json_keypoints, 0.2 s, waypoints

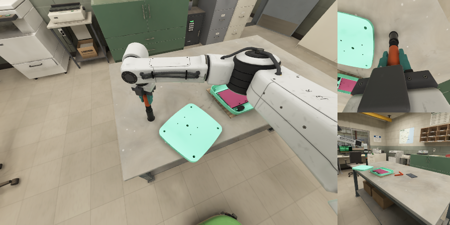R 899 147 941, 2 -1 -100, 64 77 0, 30. Base. Head -20 56. Camera 509 171 1385, 52 -19 -83, -34 -94 0
{"arm": {"points": [897.5, 147.7, 1060.6, 883.4, 127.4, 940.5, 915.4, 166.2, 940.7]}, "base": [0.0, 0.0, 0.000], "head": [-0.347, 0.979]}

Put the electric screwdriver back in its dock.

{"arm": {"points": [897.2, 147.8, 1060.5, 892.7, 139.2, 940.4, 905.4, 154.7, 940.5]}, "base": [0.2, 0.3, 0.000]}
